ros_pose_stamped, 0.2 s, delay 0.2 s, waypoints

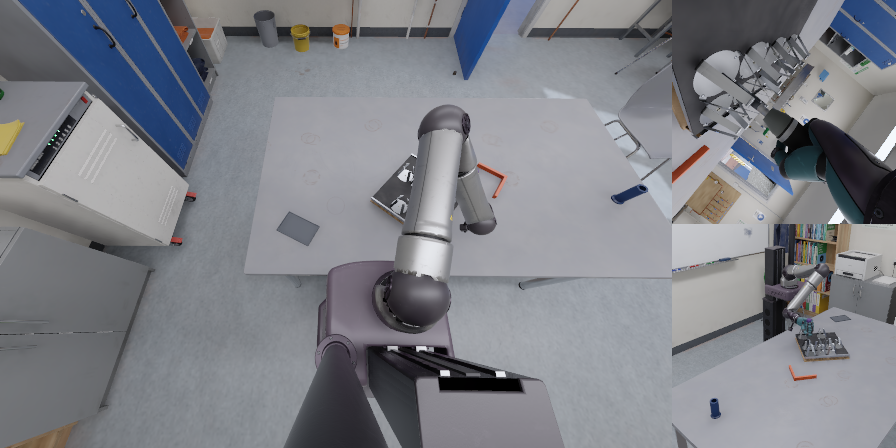R 519 -344 165, 72 -69 -10, 67 73 -14, 0, tips 35 65 102, 20 39 66, 5 37 66, -9 33 62, -22 32 59. Base. Camera 3 153 837, 41 1 -91, 1 -100 0
pose: {position: {x: 0.5185, y: -0.3438, z: 0.1652}, orientation: {x: 0.227, y: 0.707, z: -0.291, w: 0.604}}
gripper: {position: 0.0000}
thumb: {thumb_x: 0.0346, thumb_y: 0.0646, thumb_z: 0.1022}
index: {index_x: 0.0203, index_y: 0.0387, index_z: 0.0662}
middle: {middle_x: 0.0054, middle_y: 0.0371, middle_z: 0.0664}
ring: {ring_x: -0.0094, ring_y: 0.0330, ring_z: 0.0623}
little: {little_x: -0.0224, little_y: 0.0322, little_z: 0.0589}
base: {forward: 0.0000, left: 0.0000, turn_left: 0.000}

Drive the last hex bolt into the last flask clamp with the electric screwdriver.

pose: {position: {x: 0.5147, y: -0.3465, z: 0.1647}, orientation: {x: 0.257, y: 0.696, z: -0.317, w: 0.591}}
thumb: {thumb_x: 0.0339, thumb_y: 0.0660, thumb_z: 0.1013}
index: {index_x: 0.0201, index_y: 0.0443, index_z: 0.0565}
middle: {middle_x: 0.0051, middle_y: 0.0458, middle_z: 0.0615}
ring: {ring_x: -0.0100, ring_y: 0.0420, ring_z: 0.0558}
little: {little_x: -0.0222, little_y: 0.0419, little_z: 0.0477}
base: {forward: -0.0001, left: 0.0004, turn_left: 0.000}
